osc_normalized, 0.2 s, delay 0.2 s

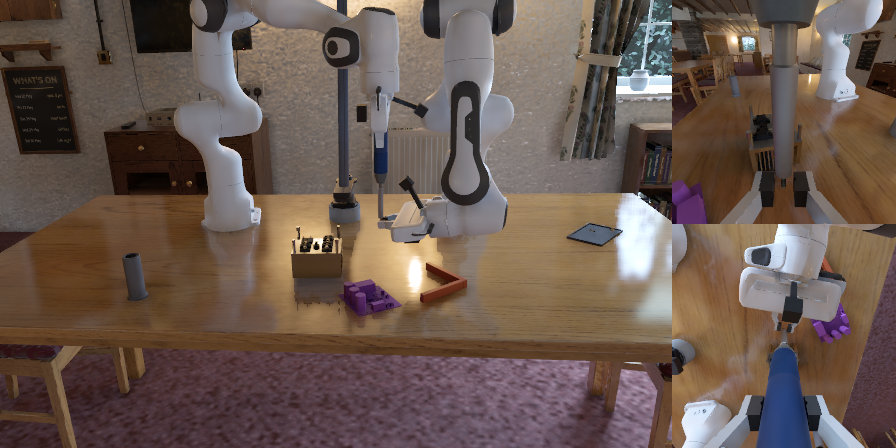R 396 130 330, 0 0 -100, 100 0 0, 32. L 398 138 129, -17 -98 -13, -98 17 0, 15. Camera 1678 177 585, -93 -12 -34, -11 99 -4

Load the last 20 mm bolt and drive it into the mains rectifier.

[0.000, 0.000, 0.000, 0.000, 0.000, 0.000, 1.00, 0.000, 0.014, -0.001, 0.000, 0.000, 0.000, 0.55]
